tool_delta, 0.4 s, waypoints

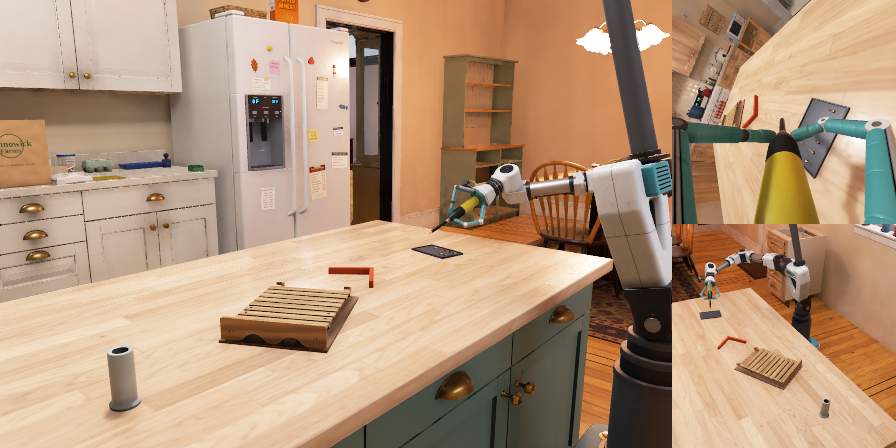R 363 345 1702, -81 47 -35, 44 88 18, 20, tips 0 -17 166, 15 7 166, -14 7 166. Base. Camera 446, 0 20 98, 100 1 0

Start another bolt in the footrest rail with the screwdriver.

R500500499500500500485t500522485i475482478m518490487 B487553500
